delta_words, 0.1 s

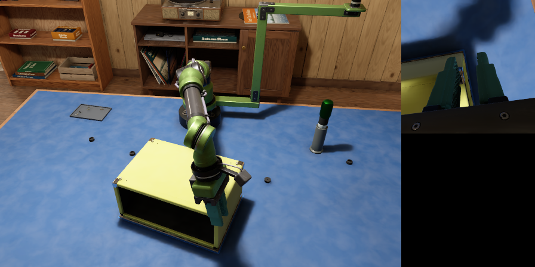R 35 650 524, 20 97 -16, -39 -8 -92, 24. Camera 814, -1 61 79, 100 1 0

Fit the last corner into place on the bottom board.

R left 4 away 3 tipaway 0
